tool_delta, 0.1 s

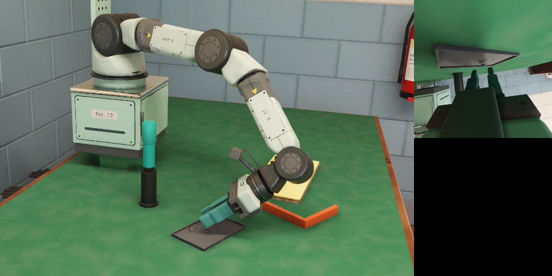R 22 513 1027, -80 60 6, -7 0 -100, 24. Camera 552, 1 31 95, 100 -4 0

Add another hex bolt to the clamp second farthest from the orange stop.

R501498499477496484500
